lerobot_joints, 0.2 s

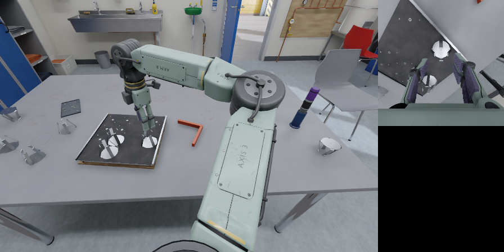R joints 33 110 -86 93 -70 93 114, 728 145 149, 0 0 -100, -80 -61 0, 56. Torso joints 581. Base. Camera 239 -4 557, 74 -3 -67, -4 -100 0
{"j1.pos": 33.0, "j2.pos": 109.9, "j3.pos": -85.6, "j4.pos": 93.2, "j5.pos": -69.7, "j6.pos": 93.1, "j7.pos": 114.2, "grip.pos": 47, "t1.pos": 580.7, "forward.pos": 0.0, "left.pos": 0.0, "turn_left.pos": 0.0}

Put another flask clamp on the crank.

{"j1.pos": 33.0, "j2.pos": 109.9, "j3.pos": -85.6, "j4.pos": 93.1, "j5.pos": -69.7, "j6.pos": 93.1, "j7.pos": 114.2, "grip.pos": 47, "t1.pos": 580.7, "forward.pos": 4.1, "left.pos": 7.2, "turn_left.pos": 0.0}
